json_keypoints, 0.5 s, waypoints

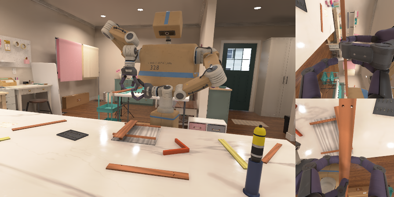R 354 -120 248, 0 0 -100, 0 -100 0, 21, tips 0 -19 129, 0 19 129. L 311 -131 259, 0 -100 0, 0 0 100, 31, tips 0 24 131, 0 -23 130. Base. Camera 1274 398 378, -91 -39 -16, -40 92 4
{"right": {"points": [354.4, -120.1, 368.4, 354.0, -99.7, 248.4, 354.1, -140.4, 248.4], "thumb": [0.0, -18.7, 129.0], "index": [0.0, 18.6, 129.4]}, "left": {"points": [311.7, -10.6, 258.7, 311.2, -130.6, 284.2, 311.0, -130.7, 233.4], "thumb": [0.0, 24.3, 130.7], "index": [0.0, -23.1, 130.4]}, "base": [0.0, 0.0, 0.000]}

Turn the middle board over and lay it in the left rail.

{"right": {"points": [354.4, -120.1, 368.5, 354.0, -107.0, 248.5, 354.1, -133.0, 248.5], "thumb": [0.0, -7.7, 123.6], "index": [0.0, 0.4, 119.9]}, "left": {"points": [311.1, 13.8, 258.6, 310.7, -106.1, 283.7, 310.4, -106.2, 233.8], "thumb": [0.0, 23.6, 129.8], "index": [0.0, -22.6, 130.3]}, "base": [0.0, 0.1, 0.000]}
